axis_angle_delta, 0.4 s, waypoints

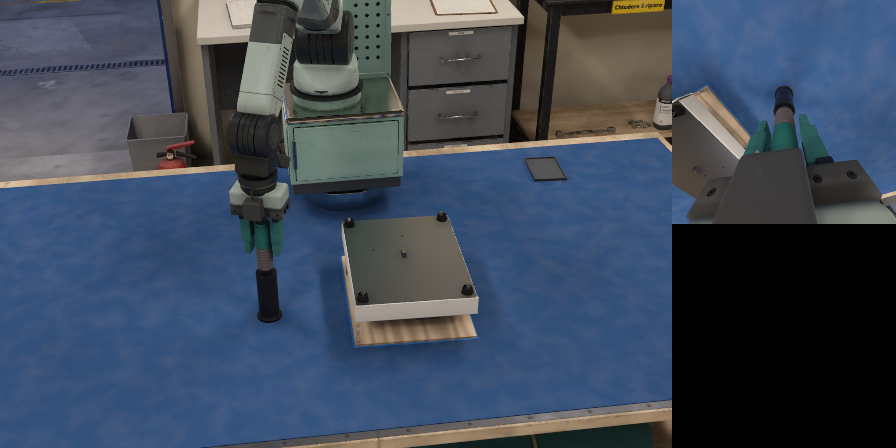R 462 -197 159, 0 0 -100, -35 -94 0, 42. Camera 1823 -196 1024, -85 8 -52, 11 99 -3

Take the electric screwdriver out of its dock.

position: 0.0 0.0 0.4; rotation: -0.45 0.89 -0.02 0.1; gripper: 2.0
